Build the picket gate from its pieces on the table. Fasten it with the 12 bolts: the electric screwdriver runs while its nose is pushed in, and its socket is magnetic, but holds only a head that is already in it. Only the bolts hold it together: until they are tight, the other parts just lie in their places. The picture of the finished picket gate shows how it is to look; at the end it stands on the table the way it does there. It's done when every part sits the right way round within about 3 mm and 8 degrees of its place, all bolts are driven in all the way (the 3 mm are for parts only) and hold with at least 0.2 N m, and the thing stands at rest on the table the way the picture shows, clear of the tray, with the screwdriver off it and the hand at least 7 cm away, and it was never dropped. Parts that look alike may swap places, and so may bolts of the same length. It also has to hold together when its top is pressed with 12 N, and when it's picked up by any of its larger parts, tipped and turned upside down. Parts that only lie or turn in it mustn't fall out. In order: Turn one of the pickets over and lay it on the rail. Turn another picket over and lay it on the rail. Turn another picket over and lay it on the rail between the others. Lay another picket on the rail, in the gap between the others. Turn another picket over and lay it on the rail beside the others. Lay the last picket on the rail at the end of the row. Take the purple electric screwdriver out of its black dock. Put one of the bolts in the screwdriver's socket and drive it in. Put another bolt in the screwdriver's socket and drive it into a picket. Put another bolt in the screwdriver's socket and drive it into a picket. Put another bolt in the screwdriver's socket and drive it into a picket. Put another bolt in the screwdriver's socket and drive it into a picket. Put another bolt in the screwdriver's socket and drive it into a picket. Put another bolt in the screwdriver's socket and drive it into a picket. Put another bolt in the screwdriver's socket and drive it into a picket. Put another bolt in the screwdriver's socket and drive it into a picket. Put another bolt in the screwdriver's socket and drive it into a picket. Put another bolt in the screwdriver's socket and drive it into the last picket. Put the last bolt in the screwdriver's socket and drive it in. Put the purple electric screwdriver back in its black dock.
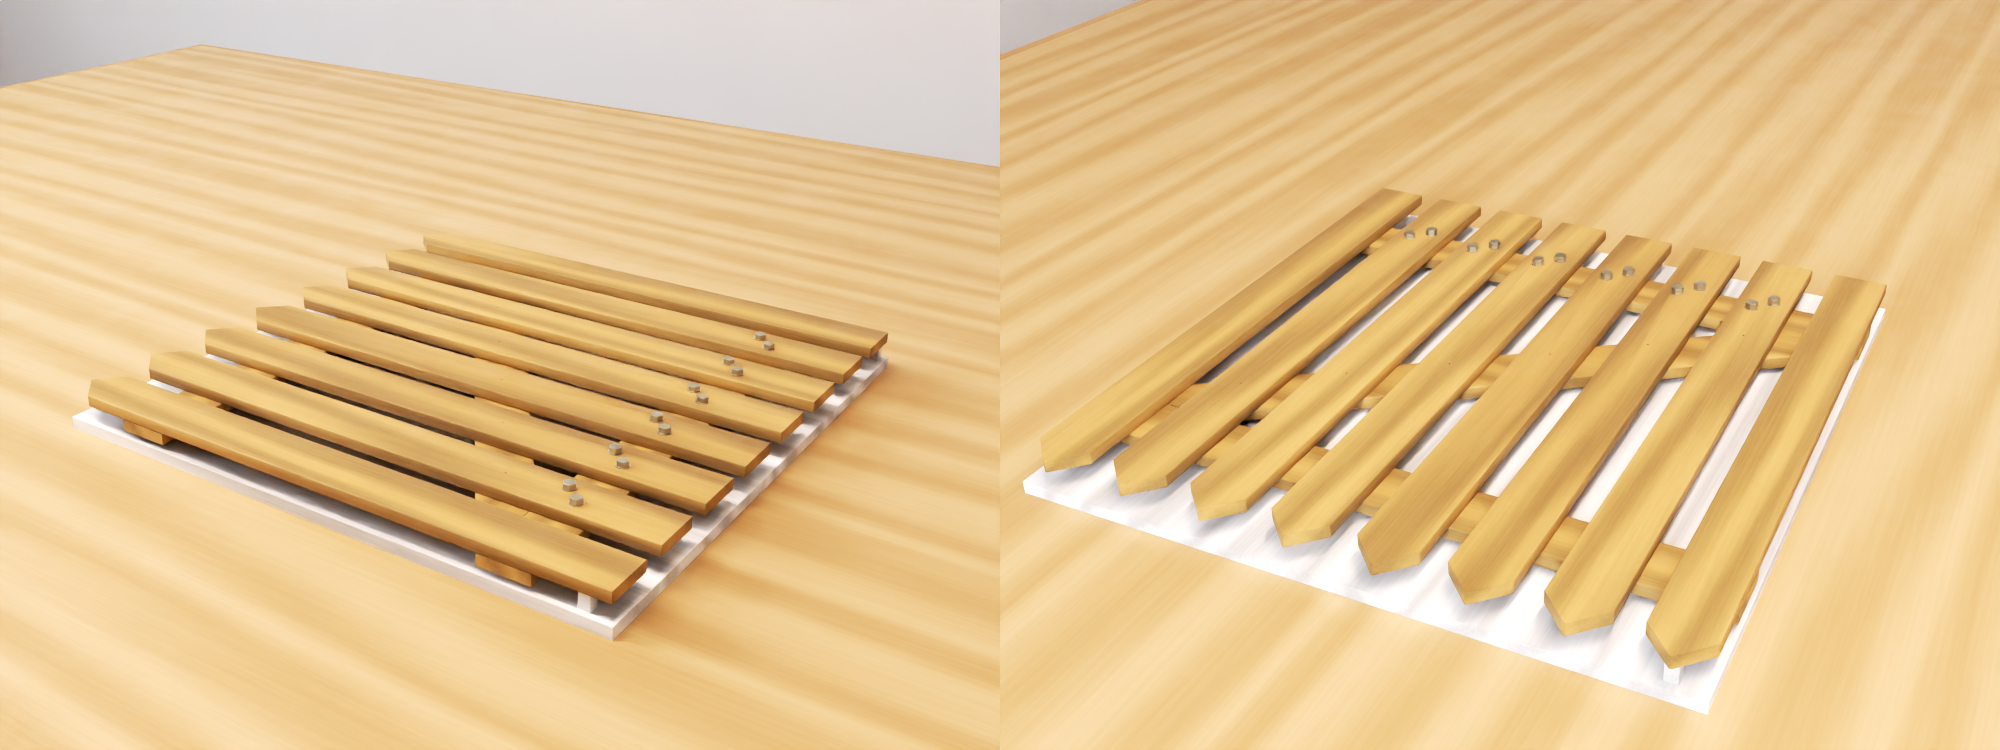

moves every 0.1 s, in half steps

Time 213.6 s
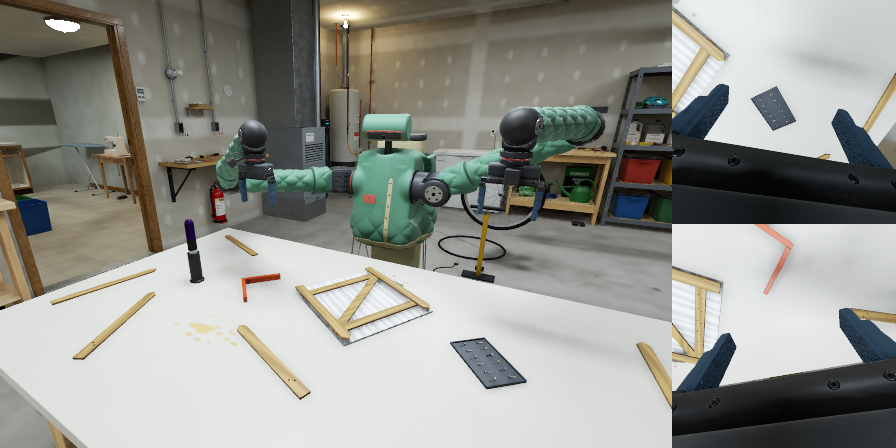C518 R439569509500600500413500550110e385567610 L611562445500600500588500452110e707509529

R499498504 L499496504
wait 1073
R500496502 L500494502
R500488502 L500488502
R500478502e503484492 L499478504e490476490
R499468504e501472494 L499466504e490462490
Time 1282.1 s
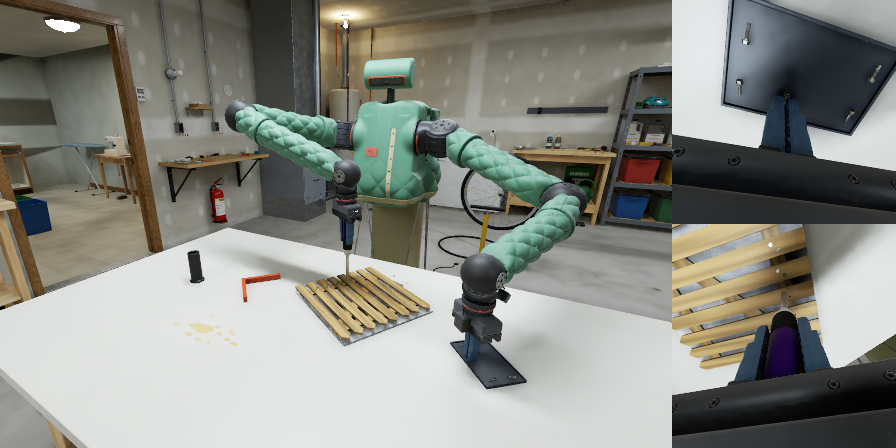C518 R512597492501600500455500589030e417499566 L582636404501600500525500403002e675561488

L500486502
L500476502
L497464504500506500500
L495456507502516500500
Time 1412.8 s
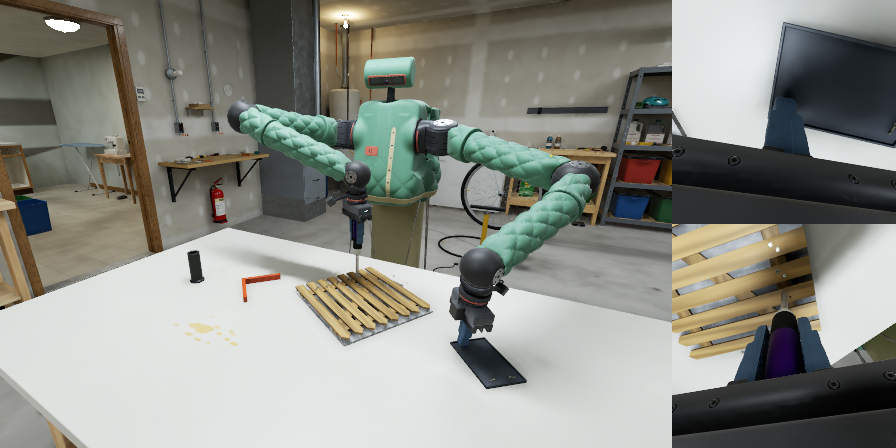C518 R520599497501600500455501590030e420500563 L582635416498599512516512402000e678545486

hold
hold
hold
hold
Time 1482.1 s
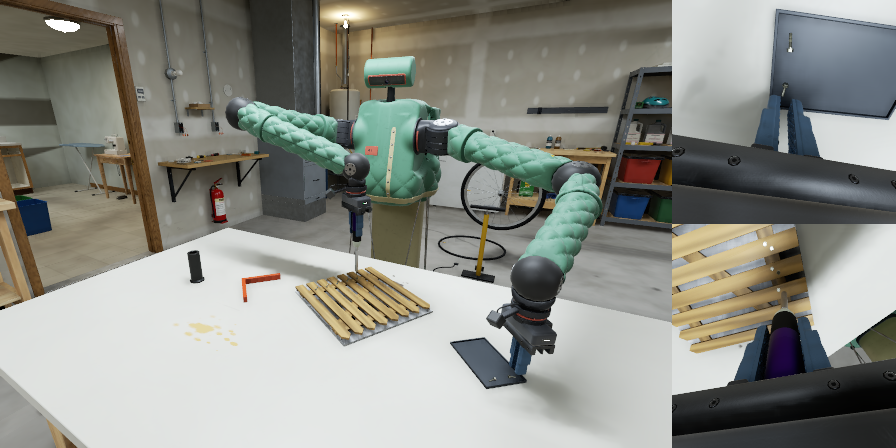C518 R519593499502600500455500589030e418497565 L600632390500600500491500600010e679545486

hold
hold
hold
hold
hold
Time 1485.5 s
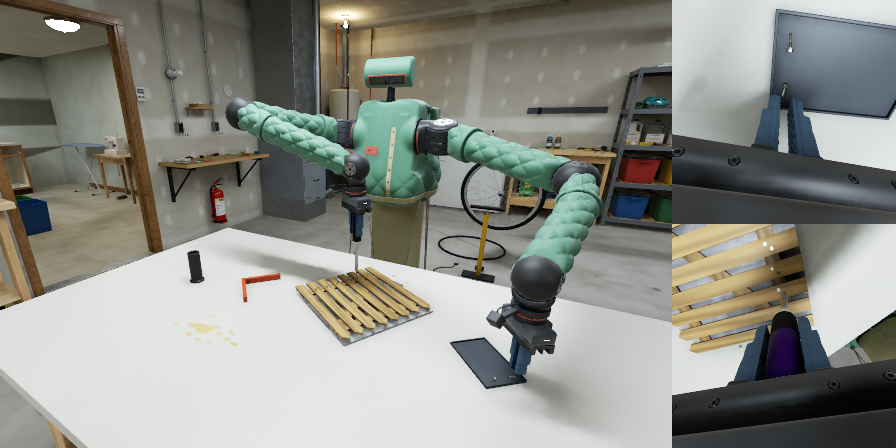C518 R519593499502600500455500589030e418497565 L600632390500600500491500600010e679545486

hold
hold
hold
hold
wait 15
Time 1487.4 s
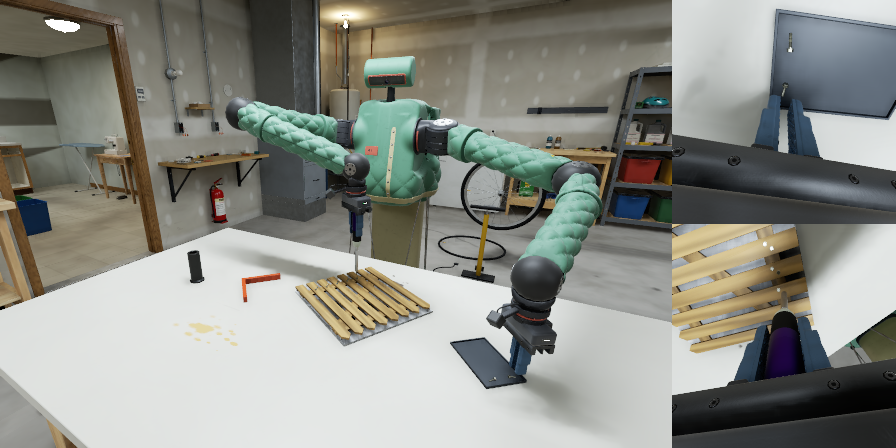C518 R519593499502600500455500589030e418497565 L600632390500600500491500600010e679545486

hold
hold
hold
hold
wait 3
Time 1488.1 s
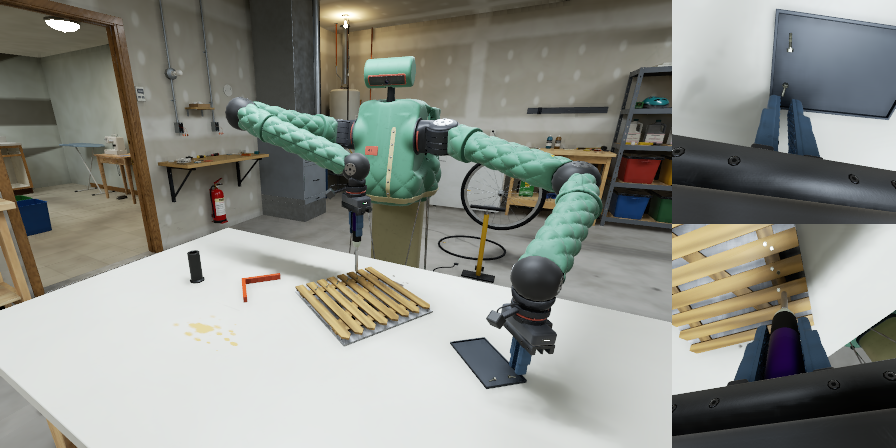C518 R519593499502600500455500589030e418497565 L600632390500600500491500600010e679545486

hold
hold
hold
hold
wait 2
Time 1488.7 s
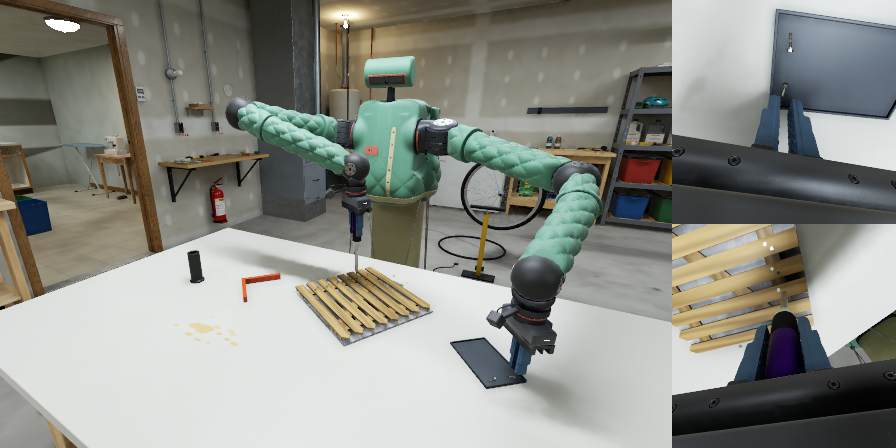C518 R519593499502600500455500589030e418497565 L600632391500600500491500600010e679545486

hold
hold
hold
hold
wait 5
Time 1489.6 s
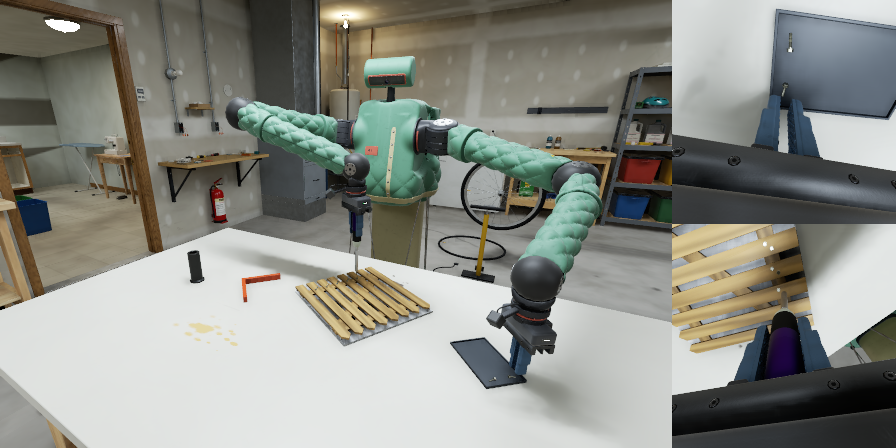C518 R519593499502600500455500589030e418497565 L600632391500600500491500600010e679545486

hold
hold
hold
hold
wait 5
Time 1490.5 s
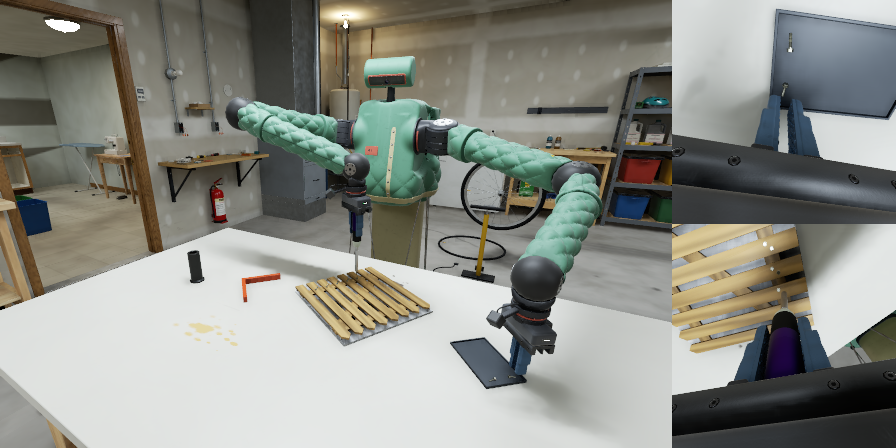C518 R519593499502600500455500589030e418497565 L600632391500600500491500600010e679545486

hold
hold
hold
hold
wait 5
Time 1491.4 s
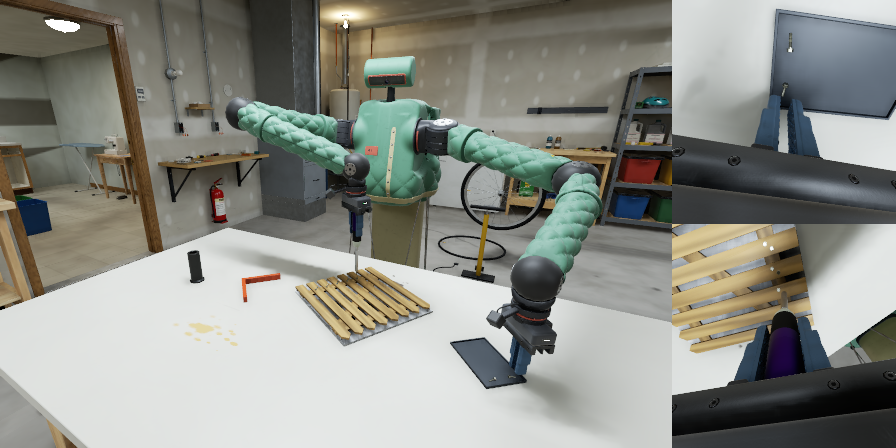C518 R519593499502600500455500589030e418497565 L600632391500600500491500600010e679545486

hold
hold
hold
hold
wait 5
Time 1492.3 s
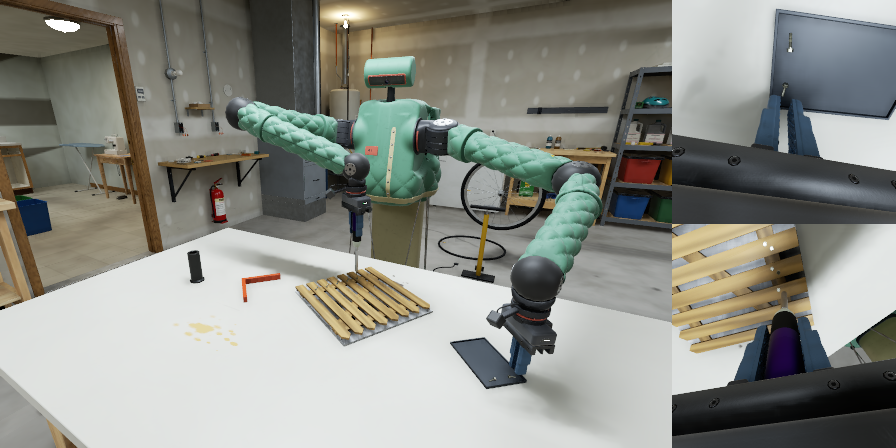C518 R519593499502600500455500589030e418497565 L600632390500600500491500600010e679545486

hold
hold
hold
hold
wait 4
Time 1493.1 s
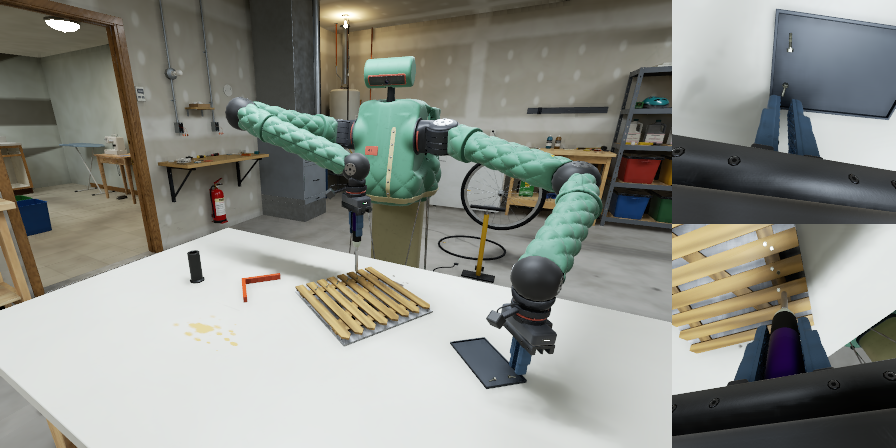C518 R519593499502600500455500589030e418497565 L600632390500600500491500600010e679545486

hold
hold
hold
hold
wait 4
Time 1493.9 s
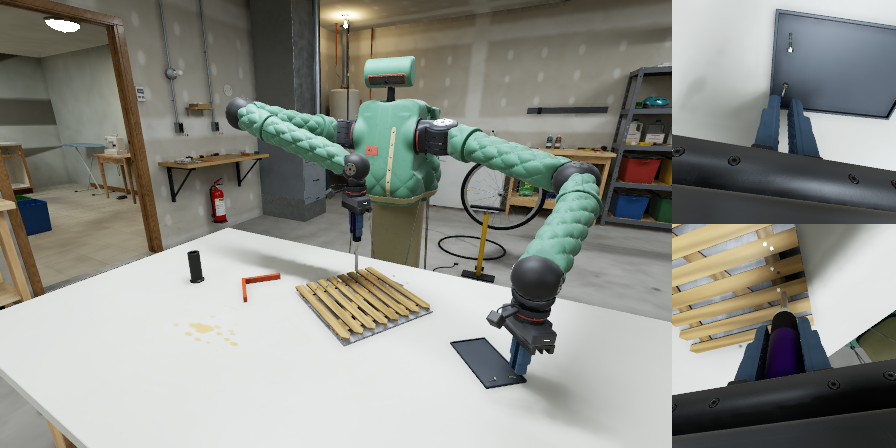C518 R519593499502600500455500589030e418497565 L600632391500600500491500600010e679545486

hold
hold
hold
hold
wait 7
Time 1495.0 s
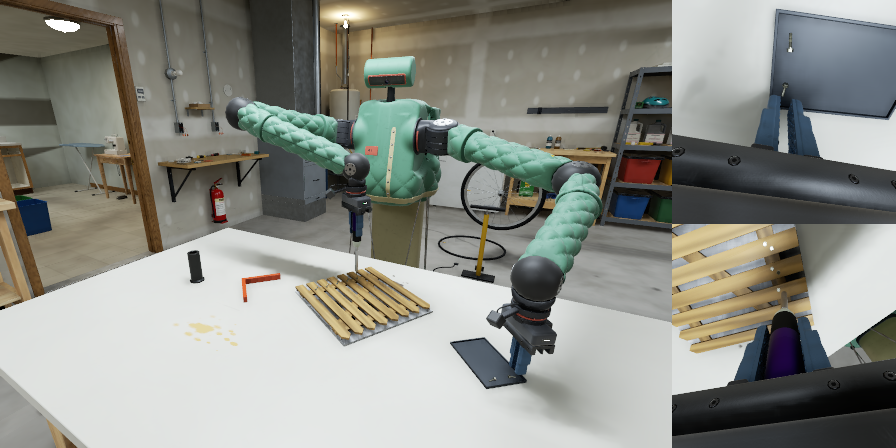C518 R519593499502600500455500589030e418497565 L600632391500600500491500600010e679545486

hold
hold
hold
L498496502498500500500
R503498505 L494500501494500499500
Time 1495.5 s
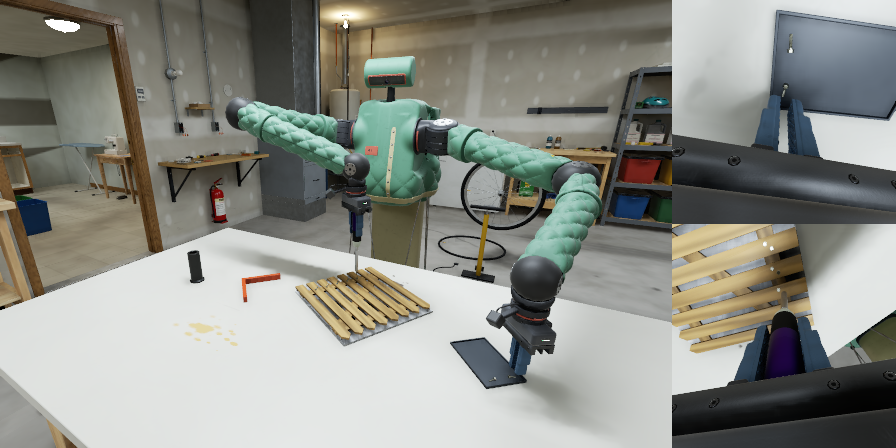C518 R519593499502600500455500589030e418497565 L600632390500600500491500600010e679545486

R505502505 L492502501490500498500
R507504505 L494502501488502498500
R505504505 L494502501488502498500
L492504501488502498500
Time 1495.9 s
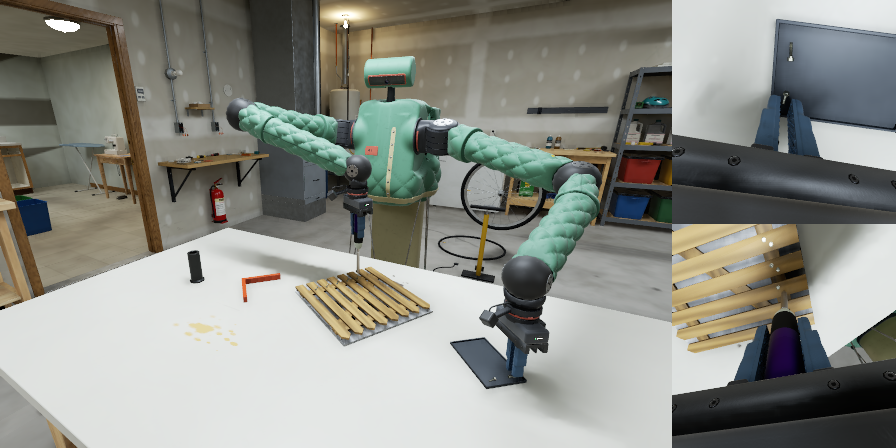C518 R521595500501600500455500590030e419498564 L598633390501600491492509599010e680545487

R499500504 L494504501490500498500
R498502502 L496504501494500499500
R498502502 L500504502
R500502502 L500502502
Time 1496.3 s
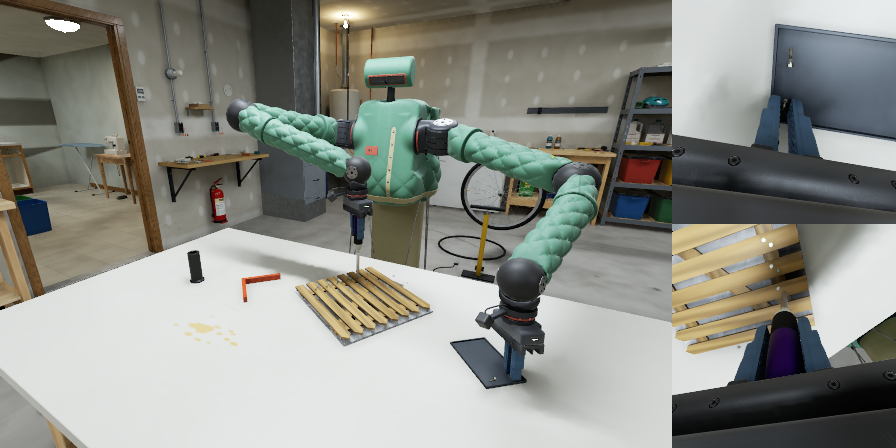C518 R521596499502600500455500589030e419498564 L598635390502599488492512599010e680546487

R499502504 L500500502
R499502504
R499500504
R500500502
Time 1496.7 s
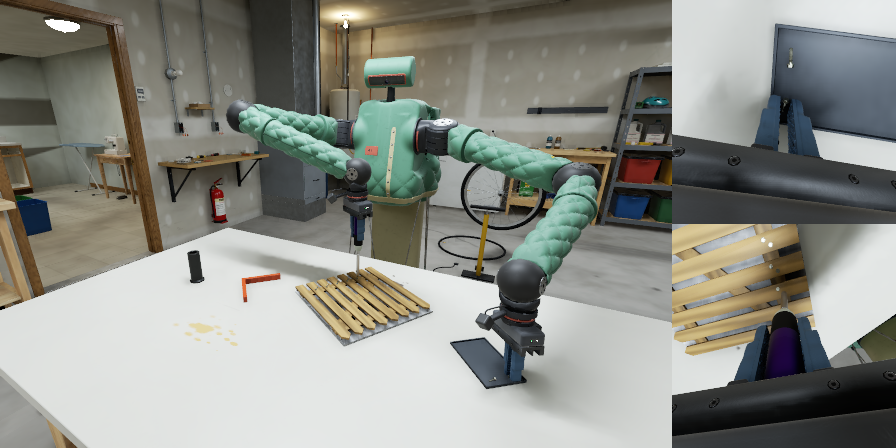C518 R521597499502600500455500589030e419499564 L598636390502599488492512599010e680546487

R500500502
R500500502
R499500504
R499502504
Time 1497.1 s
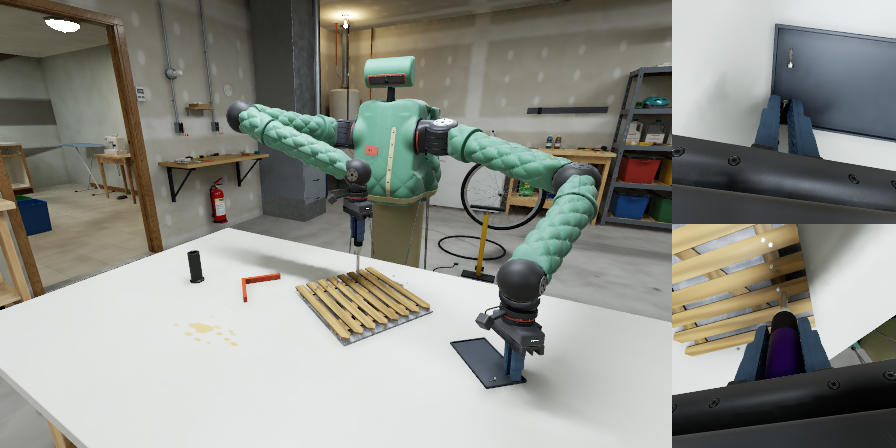C518 R521597499501600500455500589030e419499563 L598635390502599488492512599010e680546487

R500496502
hold
hold
hold
R499496504
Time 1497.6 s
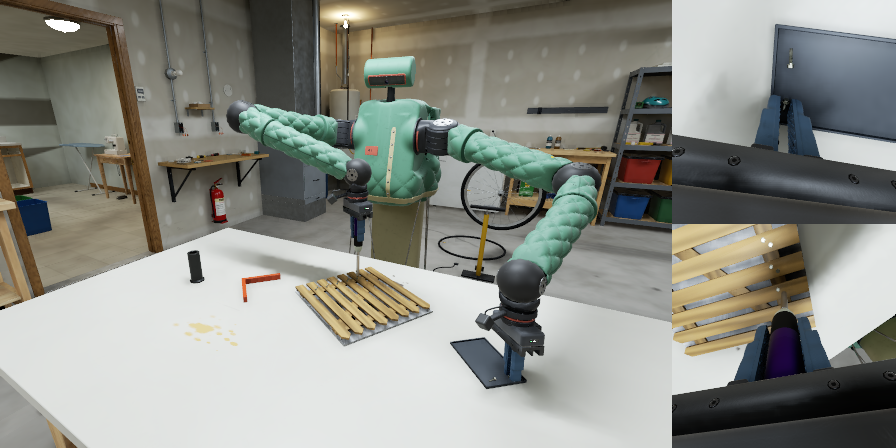C518 R521597499501600501455500589030e419499563 L598636390502599488492512599010e680546487

hold
hold
hold
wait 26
L499496504500500500497
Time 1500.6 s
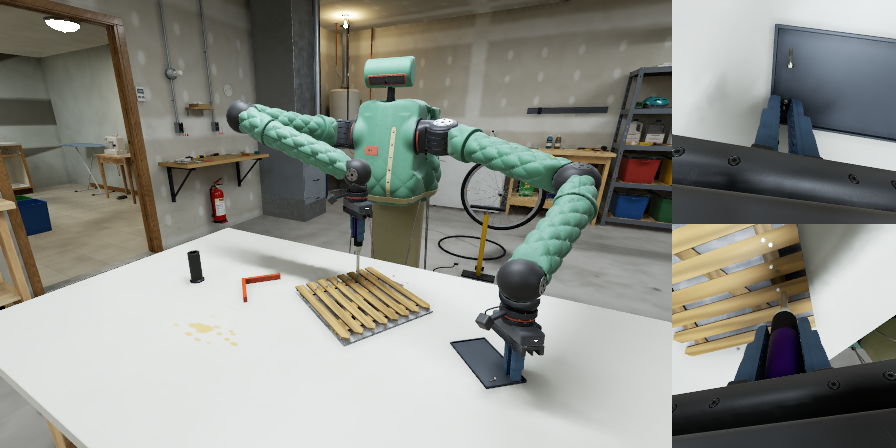C518 R521597499501600500455500589030e419499564 L598636390502599488492512599010e680546487

L499496504500500500506
hold
L500494502500500500497
hold
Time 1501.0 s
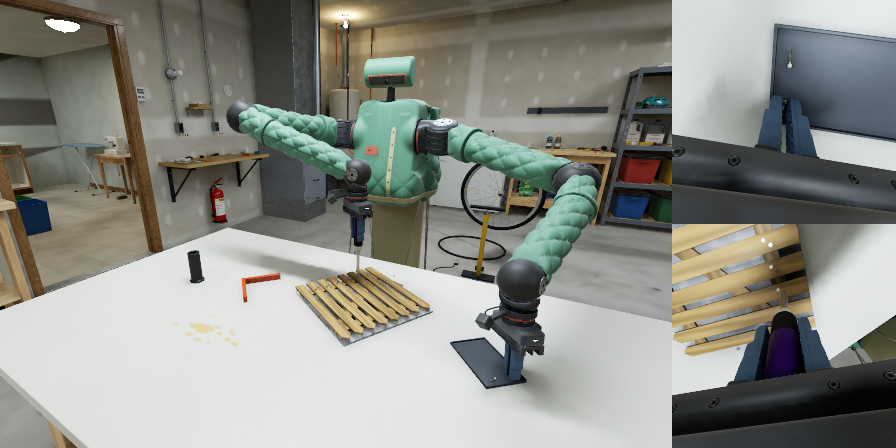C518 R521597499501600500455500589030e419499564 L598635390502599488492512599006e680546487

hold
R499498504
R499500504
R499502504
R499504504 L500496502498500500506
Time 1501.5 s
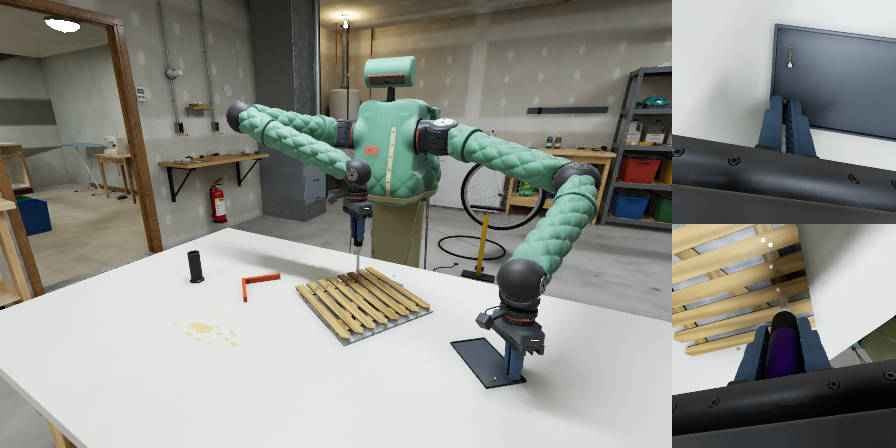C518 R521597500501600500455501589030e419499564 L598635390502599488492512599006e680546487

R499506504
R500508502 L500496502500500500500
hold
R499506504 L499496504502500500500
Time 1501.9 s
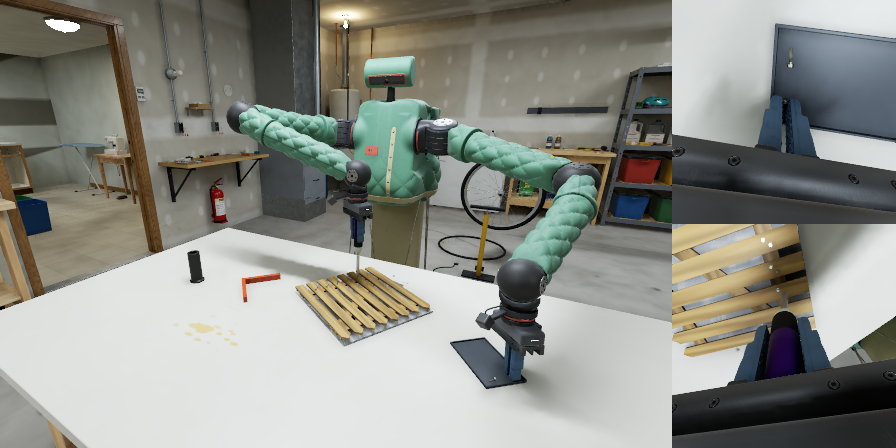C518 R521598499501600500455500589030e419500563 L598635390502599488492512599006e680546487

R499506504 L499496506504500501500
L497494508508500501500
L496494510510500502500
L496494510512500502500
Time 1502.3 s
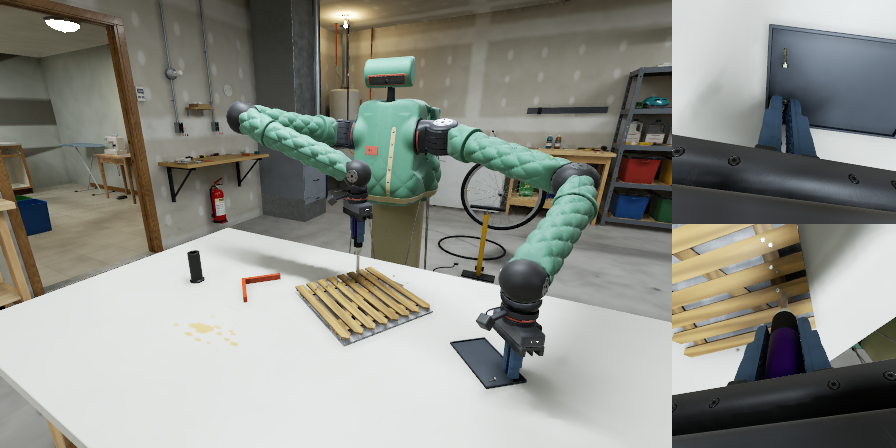C518 R521598499501600500455501589030e419500563 L597635391500600494492506600006e679546487

L496496510512500502500
L497496508510500502500
R499506504 L497496506506500501500
L499496504
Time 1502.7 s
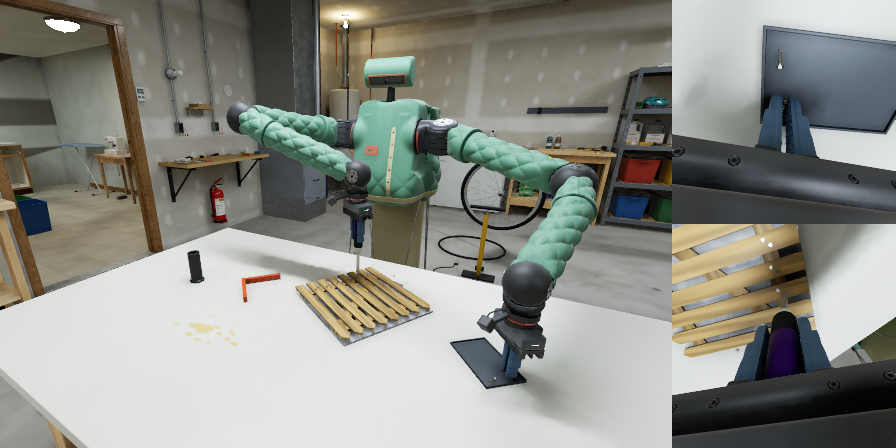C518 R521599499501600500455501589030e419500563 L597635392499600500492500600006e677547486

L499496504502500500514
L502496502500500500504
hold
L502496502500500500496
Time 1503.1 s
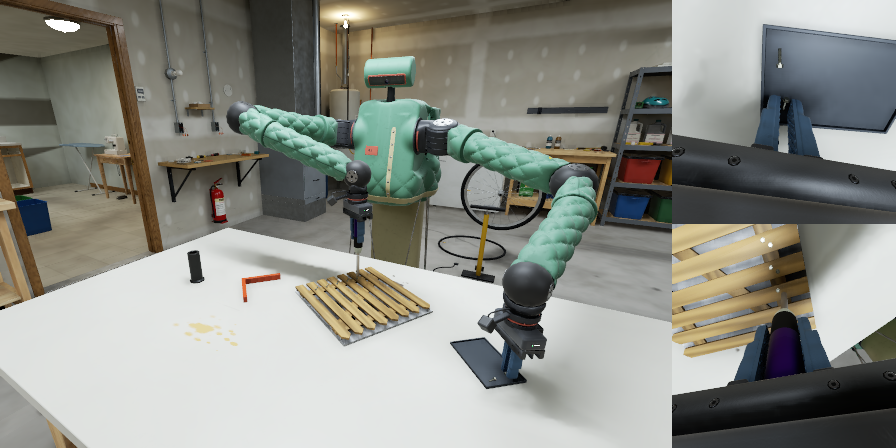C518 R521599500502600500455501589030e419500563 L597635392499600501492499600010e677547486

hold
L501496504
L503496505500500500496
L506496503
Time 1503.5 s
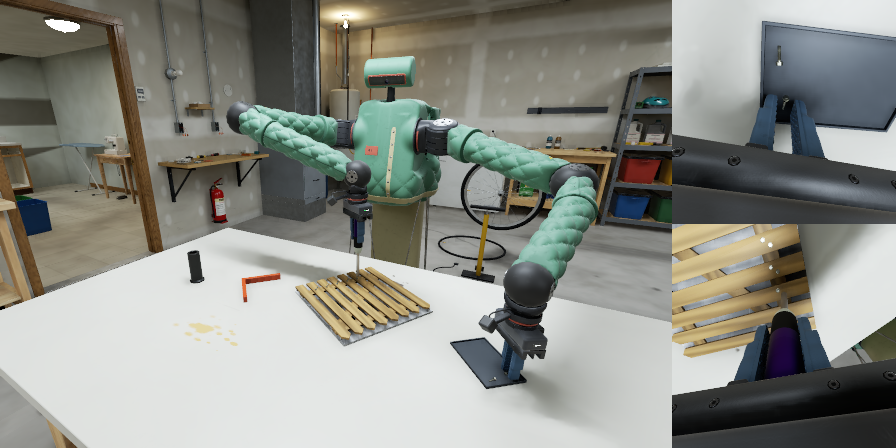C518 R521599500502600500455501589030e419500563 L598636392499600501492499600016e678547486

R499506504 L506498501
L506498503
hold
L502496502
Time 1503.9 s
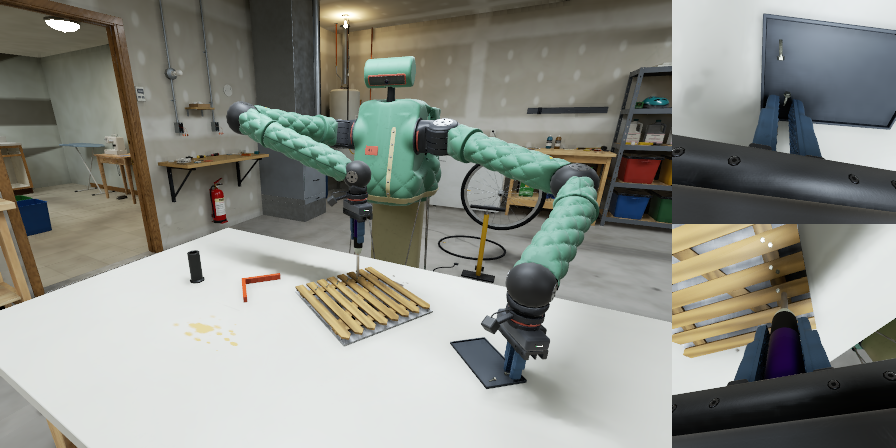C518 R521599500502600500455501589030e419501563 L599636392499600501492499600013e678547486

L500496502500500500497
hold
L499496504498500500497
hold
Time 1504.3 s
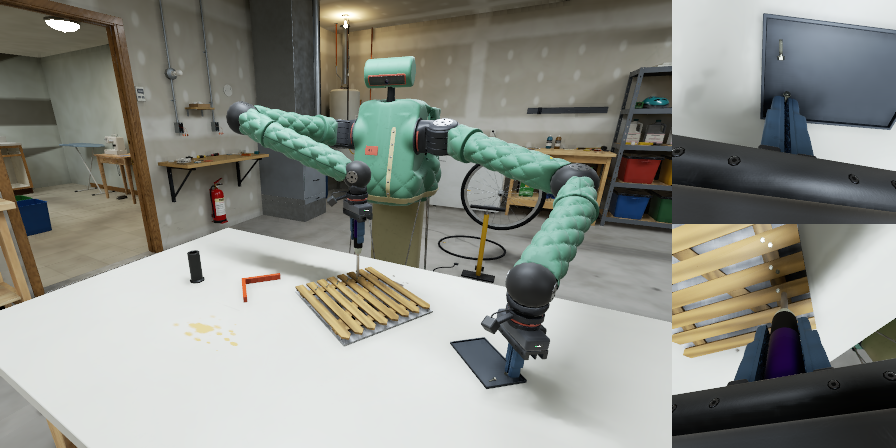C518 R521599500502600500455501589030e419501563 L599636392499600500492500600003e678547486

L500496502500500500497
hold
hold
L499494504500500500506
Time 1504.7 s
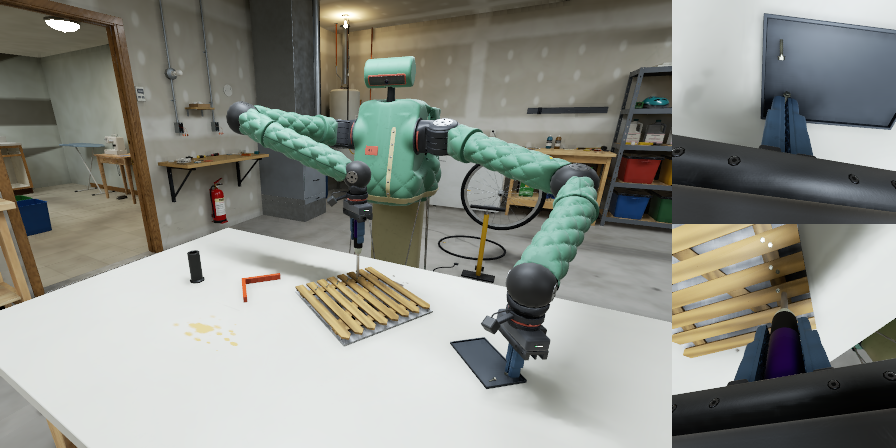C518 R521599500502600500455501589030e419501563 L599636392499600501492499600002e678547486

R499504504
L500496502
R499506504 L500496502
L500494502
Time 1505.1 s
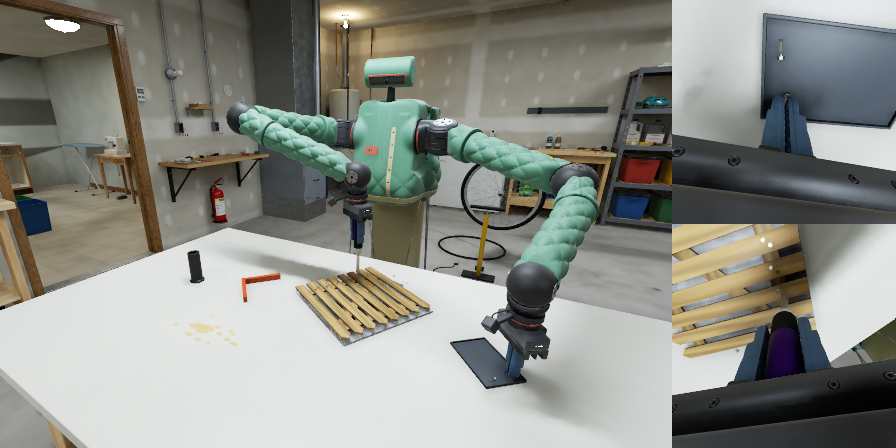C518 R521599500502600500455501589030e419501563 L599636392499600501492499600002e678547486

L500490502
L499480504
L499470506
L498458514501502504500
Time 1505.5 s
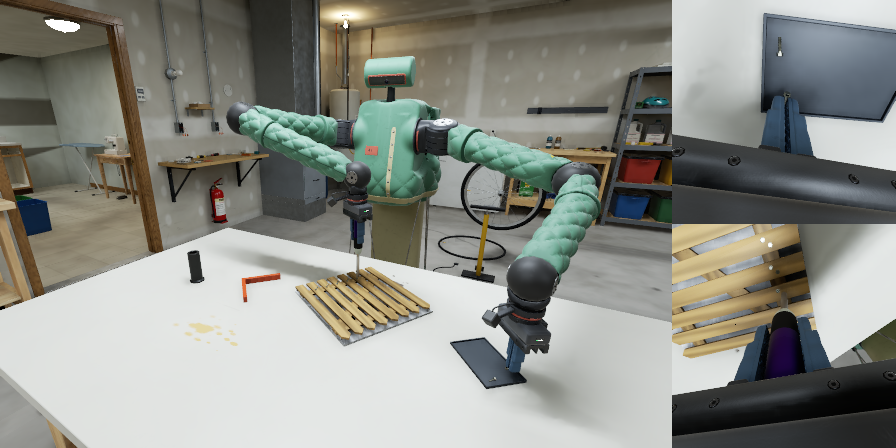C518 R521599500502600500455501589030e419501563 L599632393499600501492499600002e679546487

L495452528505504509500
L491448549509508518500
L486450571514512527500
L483456588518514534500
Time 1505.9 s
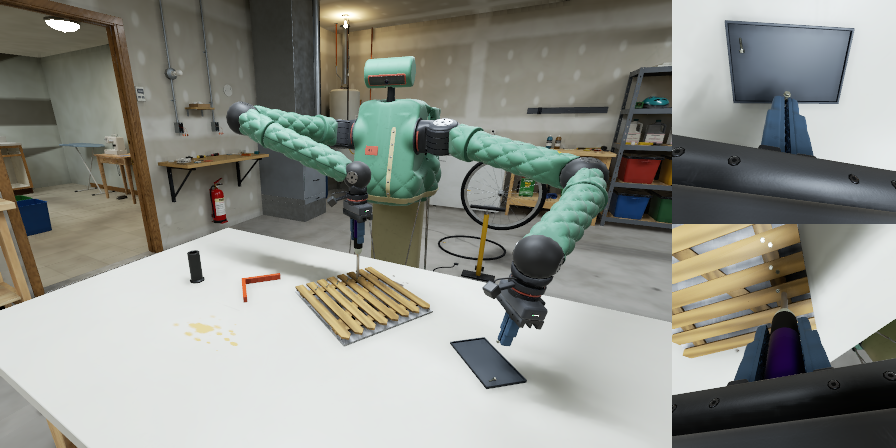C518 R521599500502600500455501589030e419501563 L597623402487599507498493600002e688543491

L478460602519516540500
R500506502 L477464608519516544500
L477466608519516544500
L477472610516516546500e544500536
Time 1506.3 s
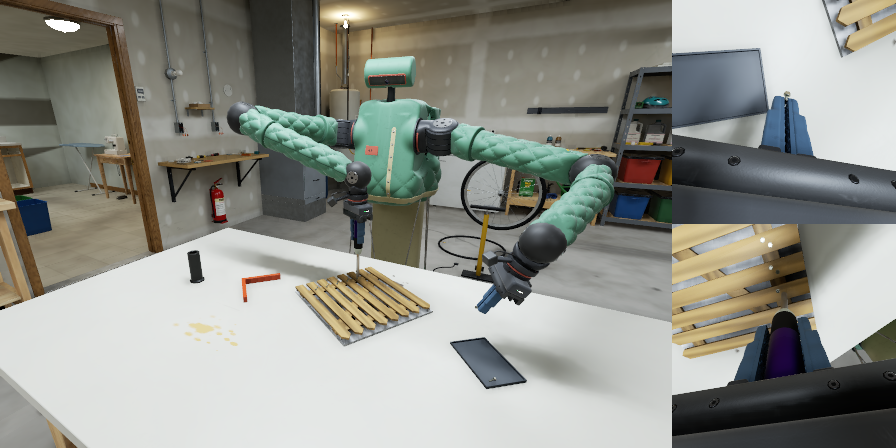C518 R521599500501600500455501589030e419501563 L592615426458587524516481597002e701542501

R499504504 L477476610516516546500
L478480612514514547500
L478484612514514547500
L481488610514512547500
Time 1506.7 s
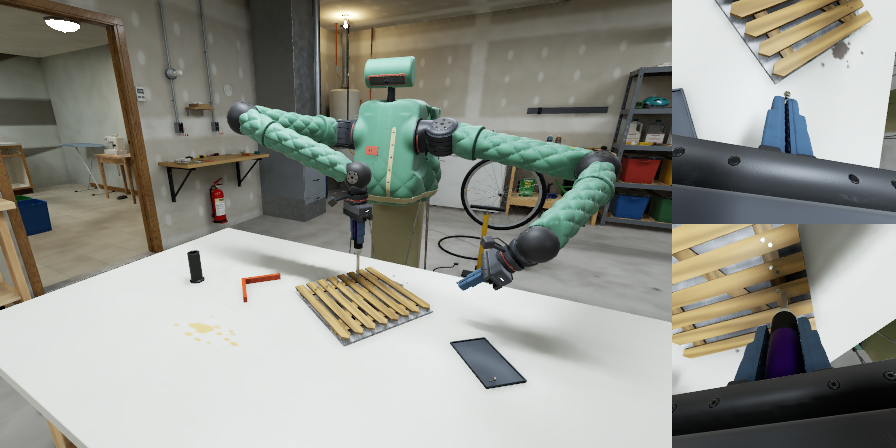C518 R521599500501600500455501589030e419501563 L587611449435566537533480592002e712540511

L481490610512510549500
L481496610511510551500
R499500504 L481500610509510550500
L481506608509508550500
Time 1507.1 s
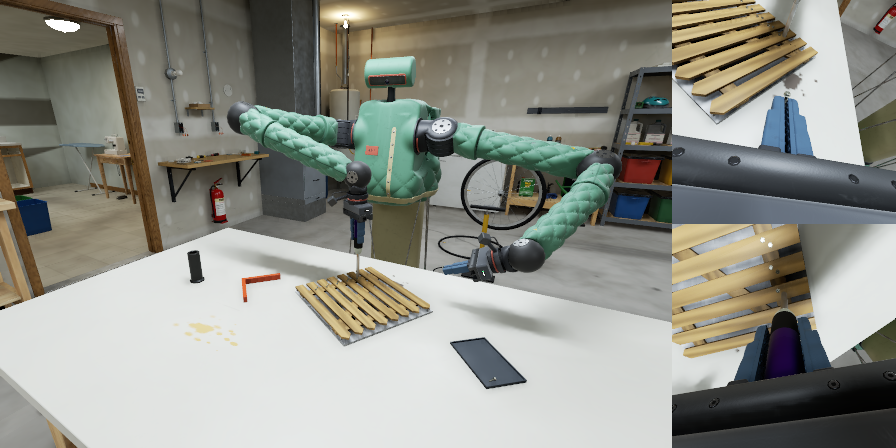C518 R521599500501600500455501589030e419501563 L584611472419537546545488588002e719540518

R500498502 L484508605510506548500
R500498502 L486510593507504542500
R499498504 L489508575506502536500e496524501
L493506554504502525500
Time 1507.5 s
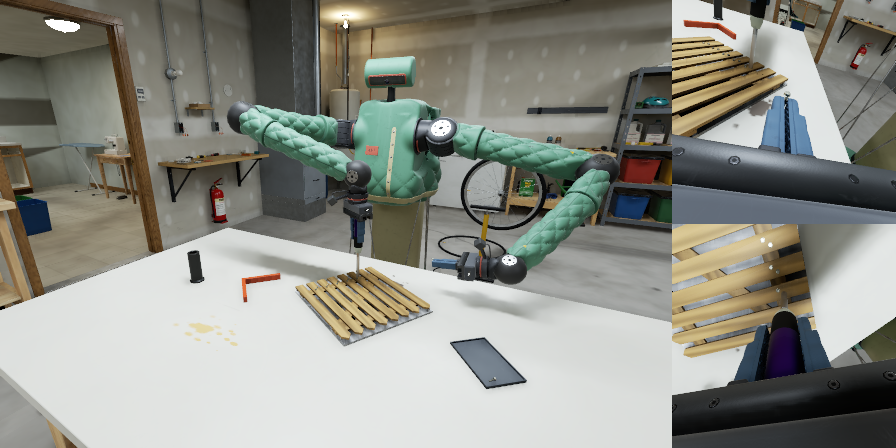C518 R521599500501600500455501589030e419501563 L581613490413510549549497587002e721544521

L496502536503502517500
L499502520
L499498508500500502500
hold
hold
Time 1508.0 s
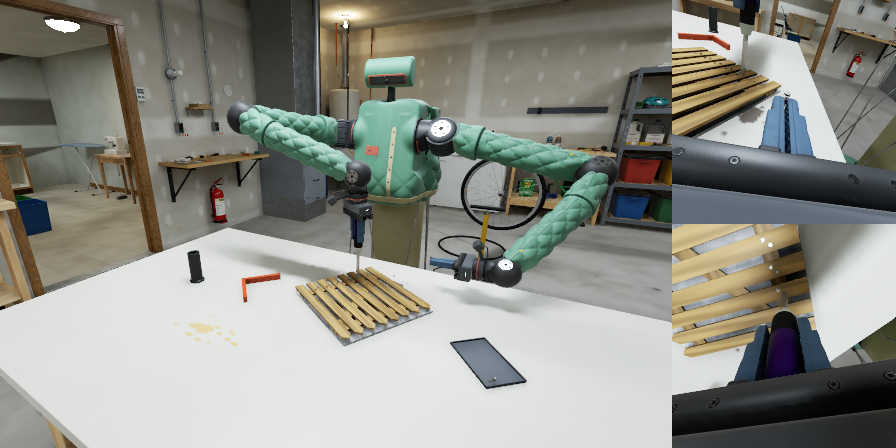C518 R521599500501600500455501589030e419501563 L581613493413505550550499587002e721545522

L500498502
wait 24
R500500502500498498500
hold
R500498502500496500500
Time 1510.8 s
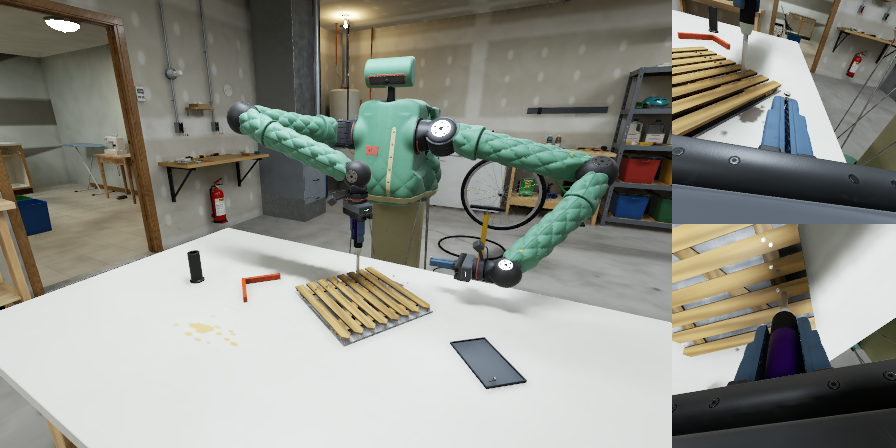C518 R521599499502600500455501589030e419501564 L581614493413505550550499587002e721545522

R499496504500496500500
R499494504
R499490504500498500500
R500486502
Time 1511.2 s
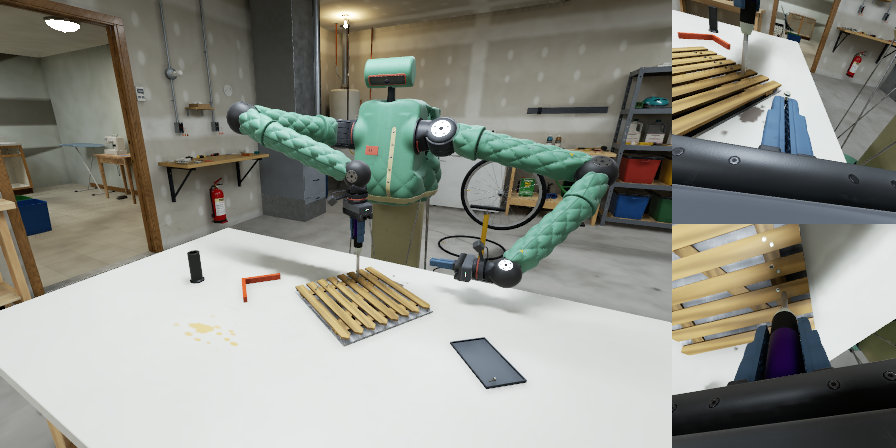C518 R521598500502600500453501588030e419501564 L581614493413505550550499587002e721545522

R500486502500498500500
hold
R499494504
hold
hold
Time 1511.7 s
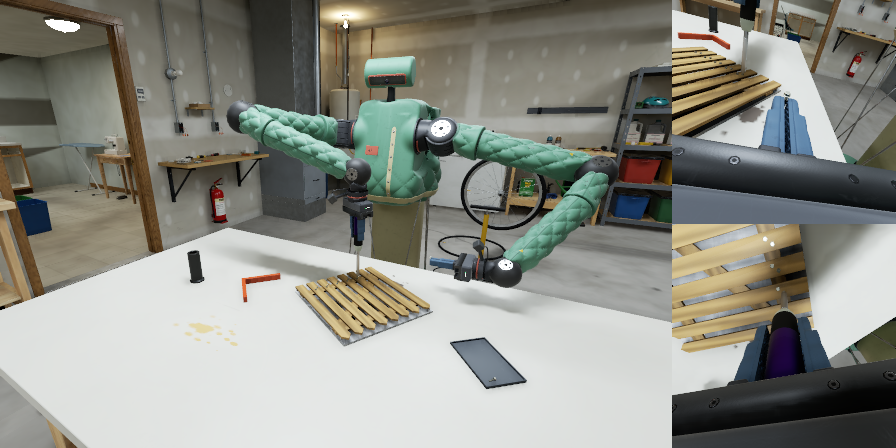C518 R521597500502600500452501588030e418500564 L581614493413505550550499587002e721545522

hold
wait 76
R502490502
R506480501
R518468499
